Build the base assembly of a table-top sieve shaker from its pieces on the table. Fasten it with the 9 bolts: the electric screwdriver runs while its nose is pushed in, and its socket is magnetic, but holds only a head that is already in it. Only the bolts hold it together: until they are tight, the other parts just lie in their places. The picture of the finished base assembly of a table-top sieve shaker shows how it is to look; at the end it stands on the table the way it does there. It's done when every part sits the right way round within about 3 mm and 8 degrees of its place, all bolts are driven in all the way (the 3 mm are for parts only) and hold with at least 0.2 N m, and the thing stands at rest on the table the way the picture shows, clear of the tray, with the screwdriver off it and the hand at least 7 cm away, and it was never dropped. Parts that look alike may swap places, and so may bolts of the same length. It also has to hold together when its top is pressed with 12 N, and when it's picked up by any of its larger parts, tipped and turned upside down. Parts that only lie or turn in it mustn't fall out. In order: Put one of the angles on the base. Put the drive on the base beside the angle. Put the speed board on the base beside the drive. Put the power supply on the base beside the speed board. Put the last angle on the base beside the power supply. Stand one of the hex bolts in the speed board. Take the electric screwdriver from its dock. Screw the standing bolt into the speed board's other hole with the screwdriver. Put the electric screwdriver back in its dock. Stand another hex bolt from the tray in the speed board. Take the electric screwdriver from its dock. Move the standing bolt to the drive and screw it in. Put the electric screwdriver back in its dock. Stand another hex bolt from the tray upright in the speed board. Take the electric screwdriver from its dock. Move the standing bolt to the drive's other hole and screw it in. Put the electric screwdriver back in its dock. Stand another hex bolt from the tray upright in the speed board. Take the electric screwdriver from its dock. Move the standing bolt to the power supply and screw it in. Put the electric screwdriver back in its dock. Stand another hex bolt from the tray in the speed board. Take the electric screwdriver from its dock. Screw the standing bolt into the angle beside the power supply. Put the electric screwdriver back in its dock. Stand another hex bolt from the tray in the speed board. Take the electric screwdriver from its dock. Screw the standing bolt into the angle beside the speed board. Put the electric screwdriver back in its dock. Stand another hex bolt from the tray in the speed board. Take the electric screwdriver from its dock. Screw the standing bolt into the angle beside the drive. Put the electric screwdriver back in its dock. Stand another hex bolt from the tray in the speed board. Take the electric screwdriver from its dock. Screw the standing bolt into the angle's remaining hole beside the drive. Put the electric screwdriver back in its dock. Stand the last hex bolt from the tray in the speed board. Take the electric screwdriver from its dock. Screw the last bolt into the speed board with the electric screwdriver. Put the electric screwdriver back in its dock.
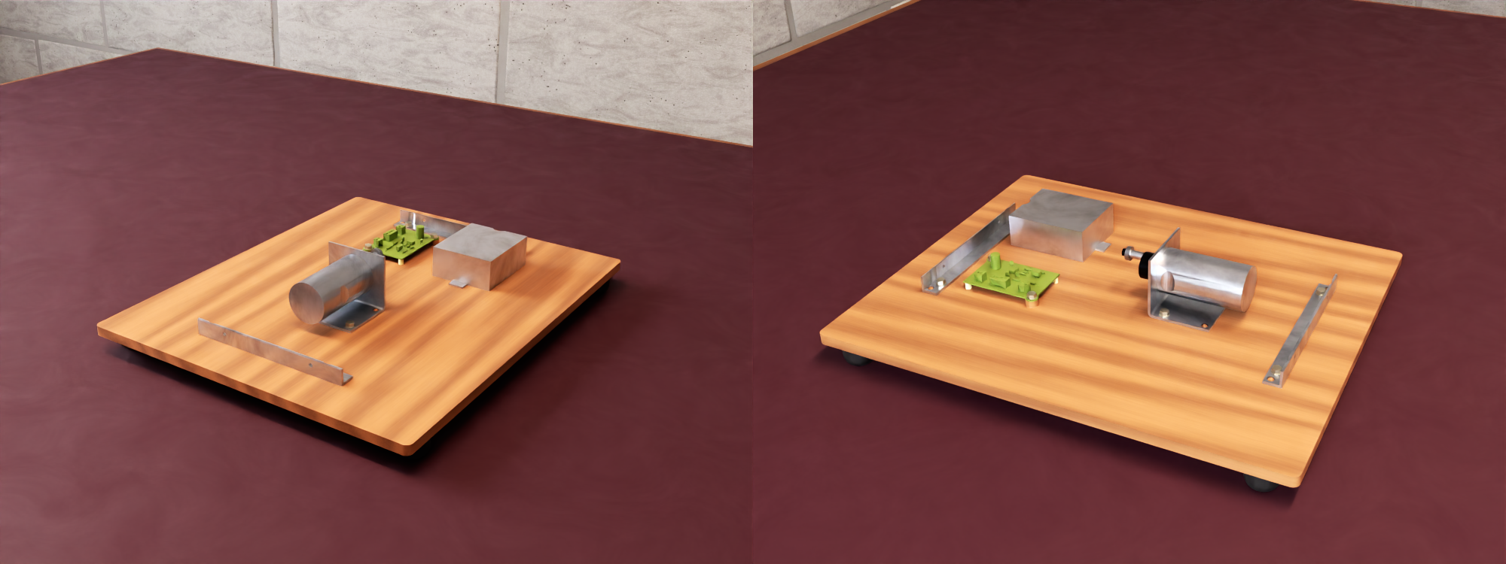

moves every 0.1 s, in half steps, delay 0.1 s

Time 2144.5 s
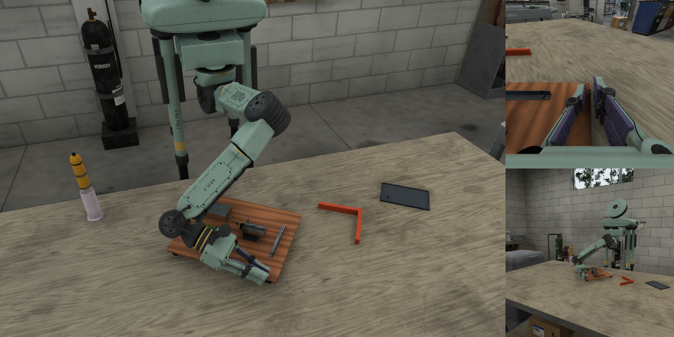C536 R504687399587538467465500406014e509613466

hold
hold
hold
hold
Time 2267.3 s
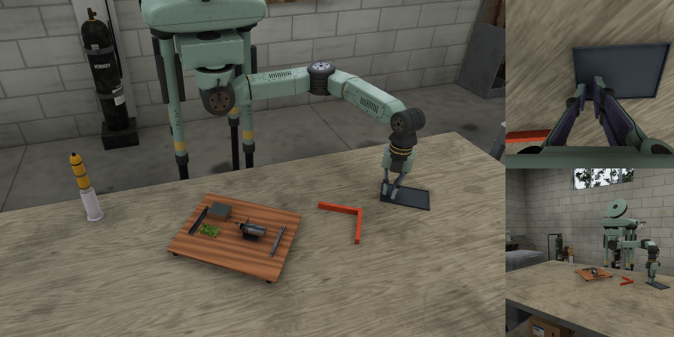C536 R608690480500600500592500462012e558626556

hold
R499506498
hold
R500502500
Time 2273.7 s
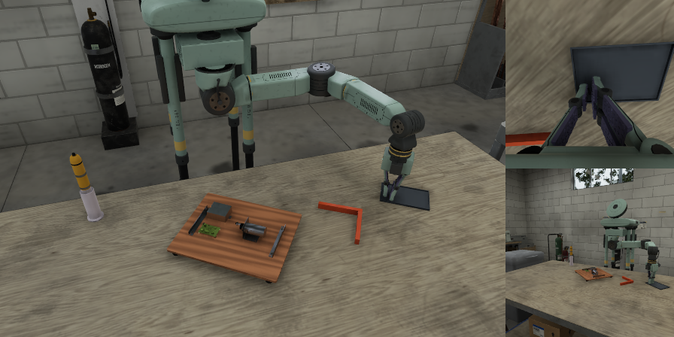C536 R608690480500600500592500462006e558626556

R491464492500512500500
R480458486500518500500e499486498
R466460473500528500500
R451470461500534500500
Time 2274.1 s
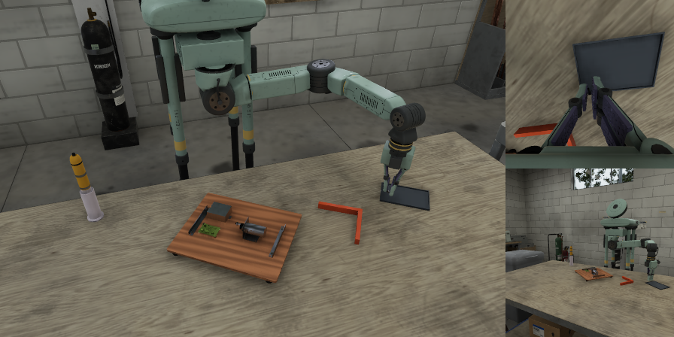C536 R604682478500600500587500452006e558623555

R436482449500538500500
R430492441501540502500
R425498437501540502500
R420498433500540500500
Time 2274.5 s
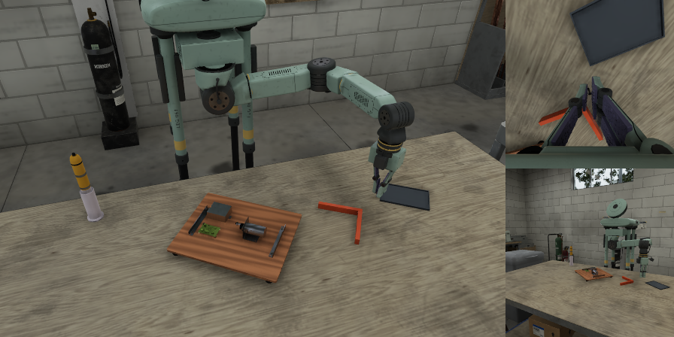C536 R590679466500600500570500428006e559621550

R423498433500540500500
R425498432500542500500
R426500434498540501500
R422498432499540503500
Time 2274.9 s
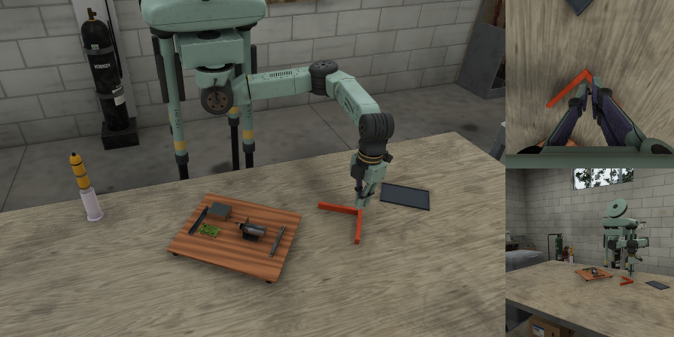C536 R573678452501600501545500410006e559620540

R418498432501540502500
R421500434500540500500e495508438
R424500435498540501500
R422500432498540501500
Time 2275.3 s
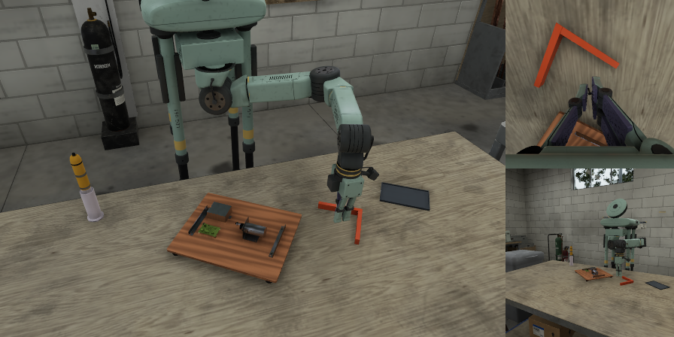C536 R556678438500600501516501401006e557621526

R421502430500540500500
R424502431500540500500
R427500436498540501500
R428500437498540501500
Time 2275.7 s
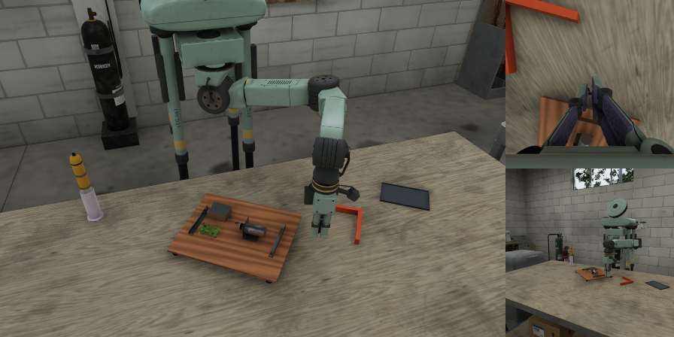C536 R539678423500600501485501401006e552621510

R425500437497540499500
R422502436497540499500
R426502438500538500500
R430504438500536500500
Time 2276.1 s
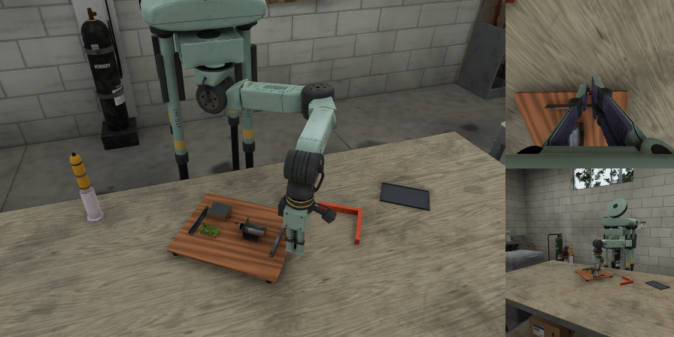C536 R522679410500600500456500410006e544622495

R439508445498528501500
R452510456498520501500
R469512469500514500500
R483514482
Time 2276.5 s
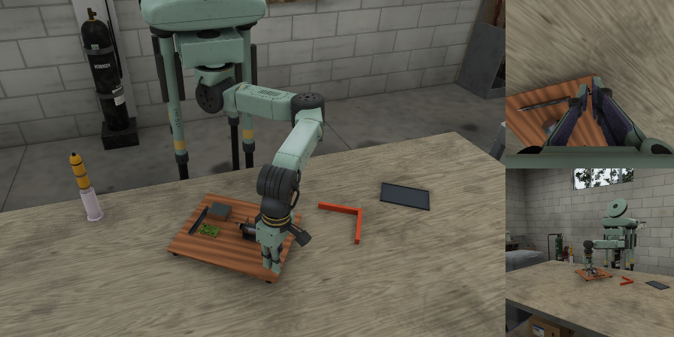C536 R509681398500600501439501421006e536623484

R492510493
R497504499497500499500
R500500500
hold
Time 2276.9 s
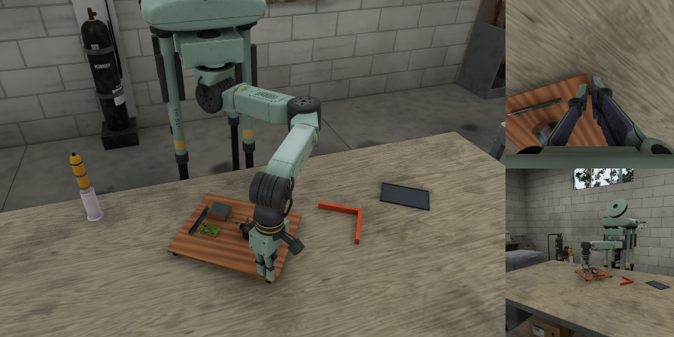C536 R508682397500600500438500421006e536624483

hold
hold
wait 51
R498504501500498500500
R498510501500496500500
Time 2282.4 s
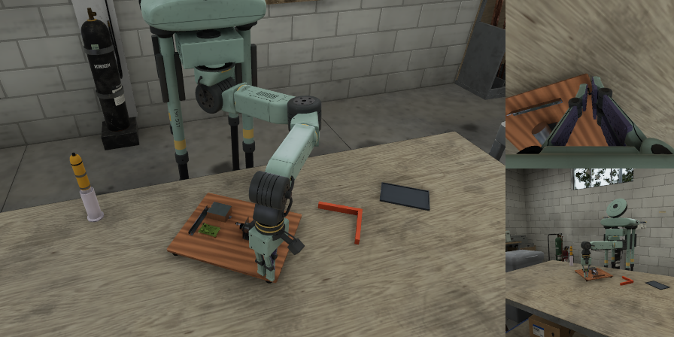C536 R508682397500600500439500421006e536624483

R498512501500496500500
R500512500
R500510500
R501508497
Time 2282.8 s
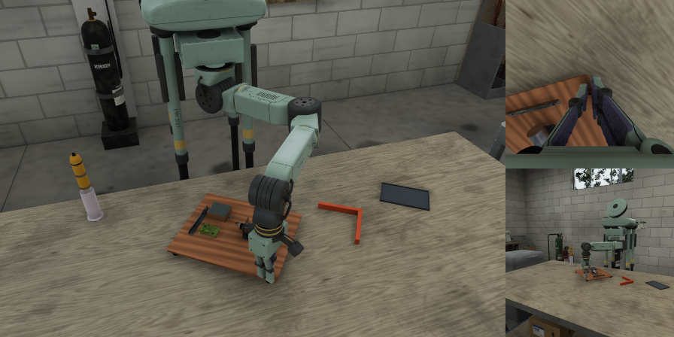C536 R508685397500600500440500420006e536625483

R499506498
R500504500
R500502500
R500502500500500500507
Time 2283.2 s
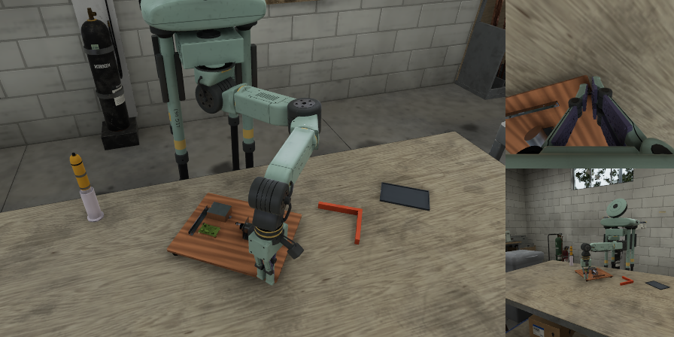C536 R508686397500600500440500420006e536625483

R499502498
hold
hold
hold
R500498500500492500500
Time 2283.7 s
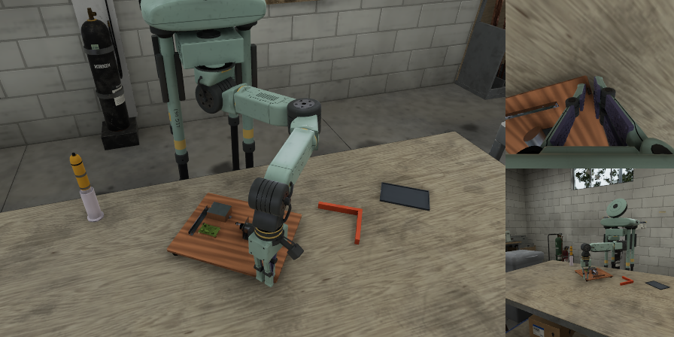C536 R508686397500600500440500420014e536626483

R503498501500482500500
R503498501500478500500
R501498502500476500500
R499498503500474500500
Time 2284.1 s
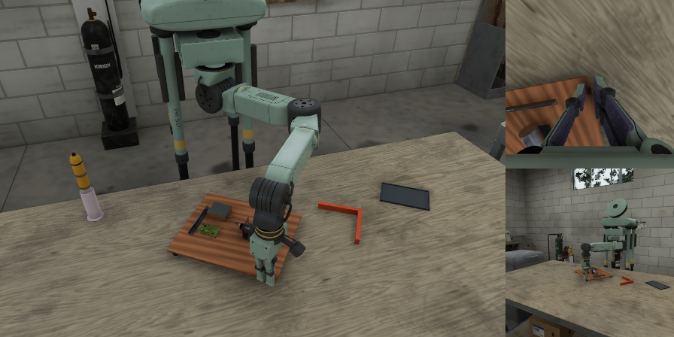C536 R508686397500600500453500412014e536625483

R501500502500474500500e501506502
R500500500498482497500
R500500500498492492500
R498498501494498485500
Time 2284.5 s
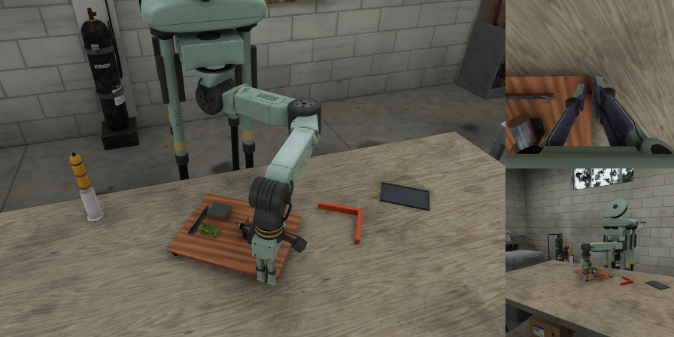C536 R508686397502600499465500406014e536625484

R498498501493500479500
R498498501491500473500
R496500500488500467500
R495500498486502464500
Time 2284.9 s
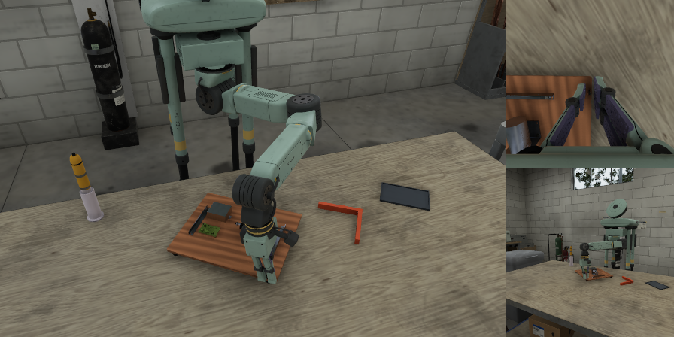C536 R508685398522597492466500406014e535620483

R496500500488502463500
R495500503488500463500
R495500503488500463500
R492500502486500464500
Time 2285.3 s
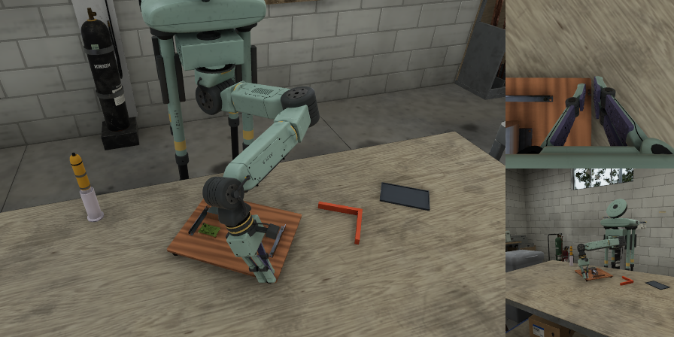C536 R507685398545588483465500406014e530615480

R495500503486500464500
R495502503488500463500
R494502501488500463500
R496502500486500464500
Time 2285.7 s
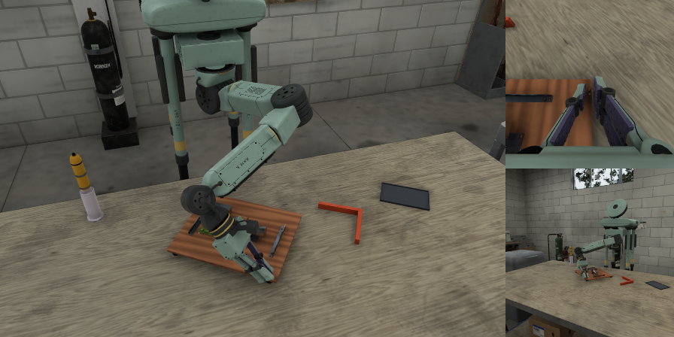C536 R506686398567570475465500406014e523613474

R495502503487498466500
R495502503490500466500
R494502501490500471500
R496502500492500477500
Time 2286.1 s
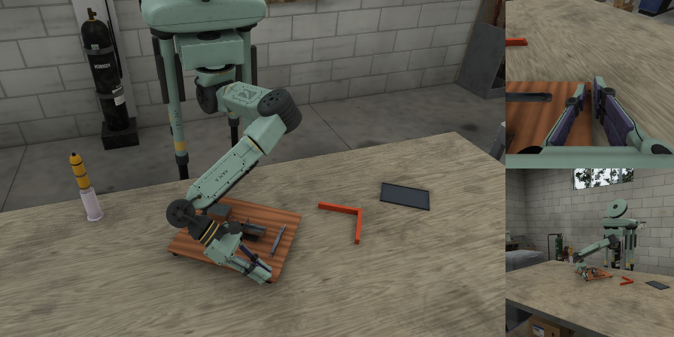C536 R505686399582548469465500406014e515615468

R497502499496500484500
R498502501497500490500
hold
hold
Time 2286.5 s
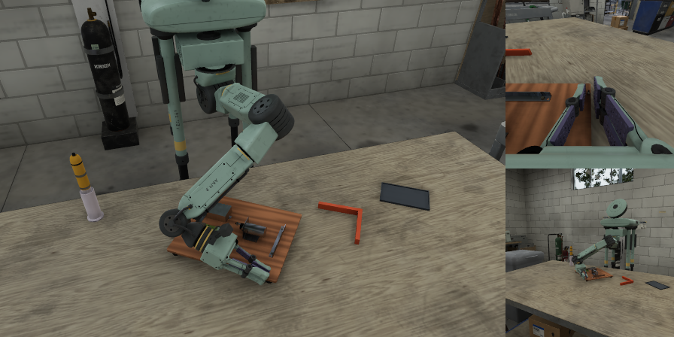C536 R504686399587537468465500406014e512616466

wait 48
R502500499
R502502499
R503504501
hold
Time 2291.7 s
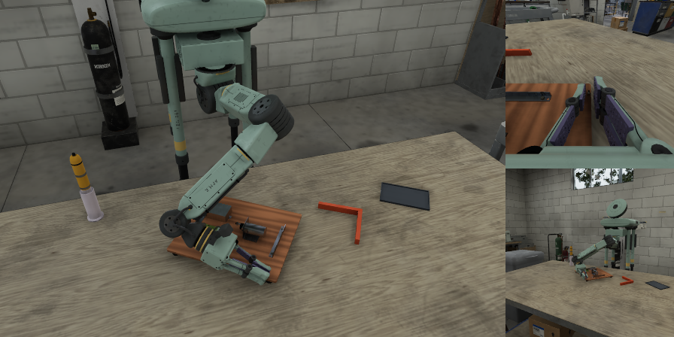C536 R504687399587538468465500406014e512616466

hold
R500500500500500500486
hold
hold
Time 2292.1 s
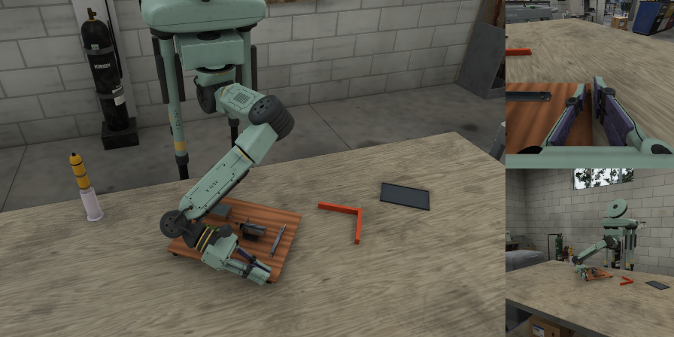C536 R505687399587538468465500406007e512616466

hold
hold
hold
hold
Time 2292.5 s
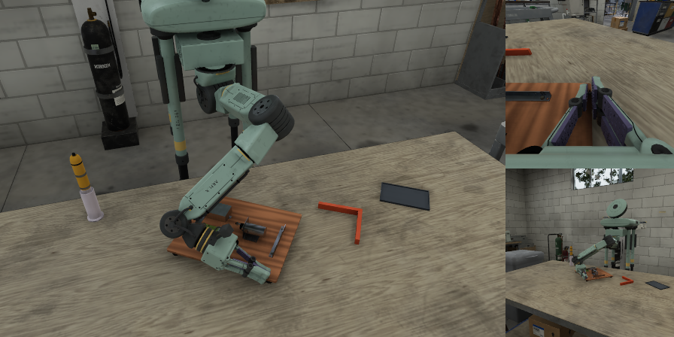C536 R505687399587538468465500406006e512616466

hold
hold
R500500500
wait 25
R500496500
R500492500
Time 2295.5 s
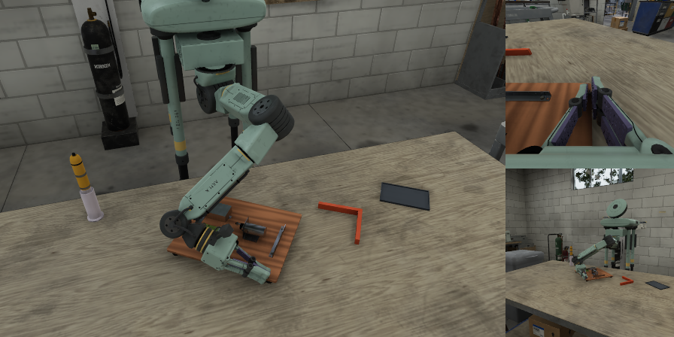C536 R505687399587538468465500406006e512616466

R500488500
R500482500501500502500
R500472500501500506500
R498464504505500513500
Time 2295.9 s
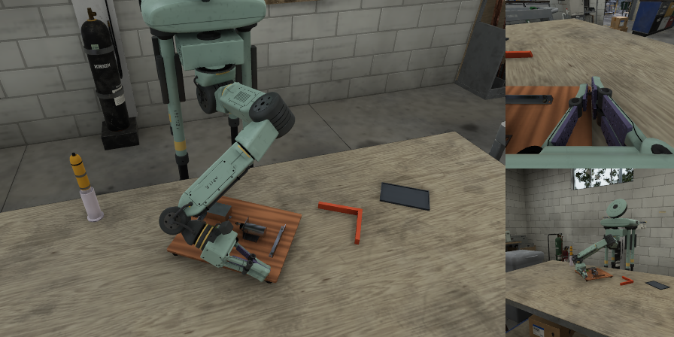C536 R504683399586539468465500406006e513613468

R490458510509502525500
R482456517512502537500
R472462527517502550500
R461470536522502559500
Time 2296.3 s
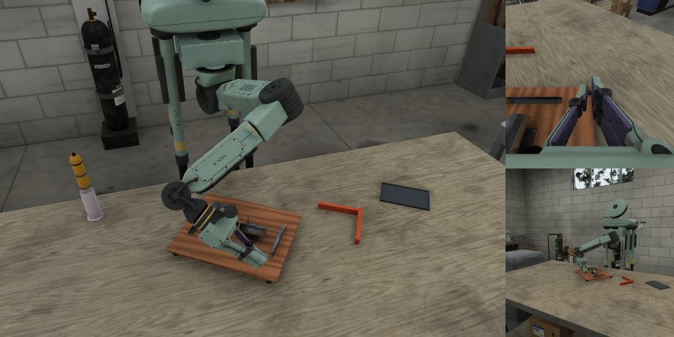C536 R499673404568568473463499407006e522606476

R453484547521502562500
R448496555522502563500
R444504559522504563500
R441506561524504562500
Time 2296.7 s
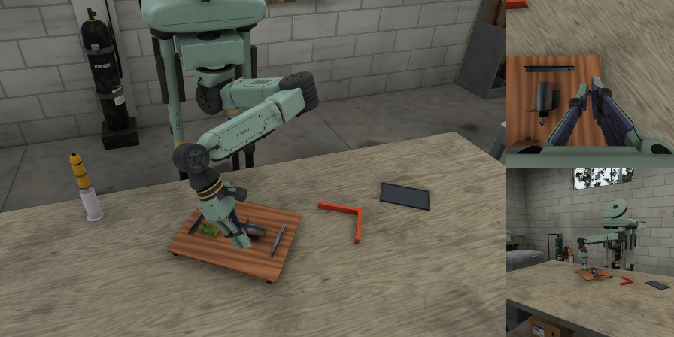C536 R490672414535592483462498408006e534609486

R442506560523504561500
R446512558522502559500
R455522551519502546500
R464530541515502535500
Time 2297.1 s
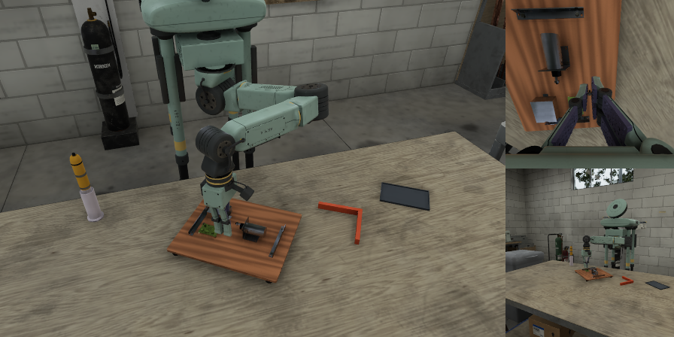C536 R478675428492600500461497408006e543621494

R474536531510502522500e517552513
R482534522504500511500
R491526512
R496516505
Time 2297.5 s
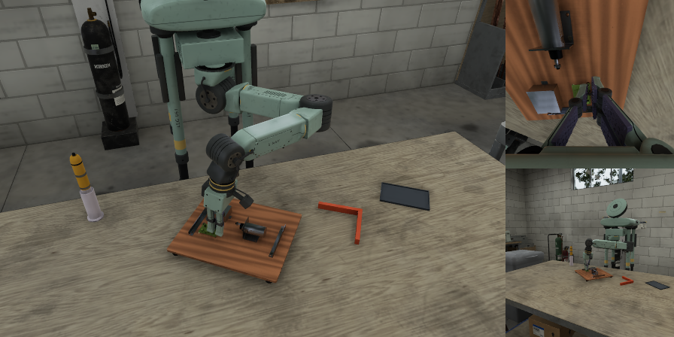C536 R474681432485599502461496408006e546629496

R498508501
hold
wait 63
R500502500
R501508502
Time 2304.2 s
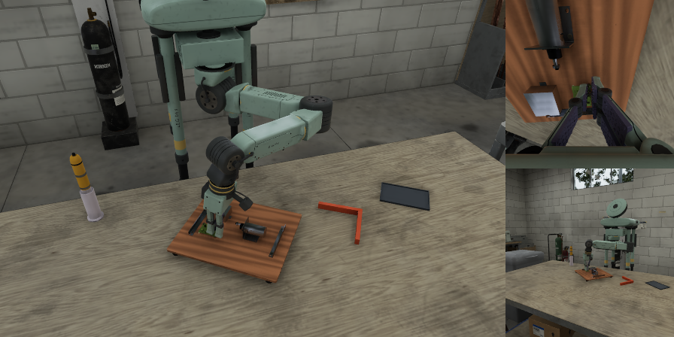C536 R474682432485599503461496408006e546629496

R501510502
R502506499
R501504497
hold
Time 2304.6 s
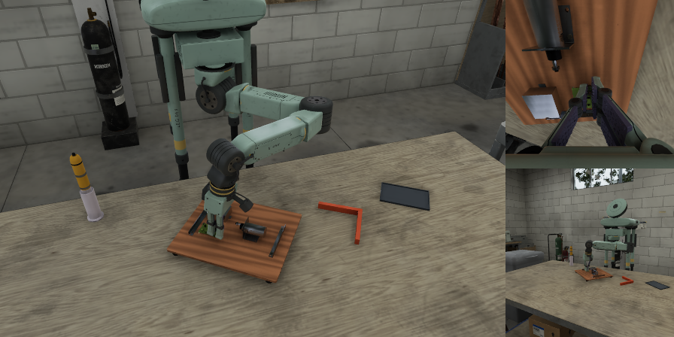C536 R475683432485599503461496408006e546630496

hold
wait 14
R501504502
R501508502
R501508502
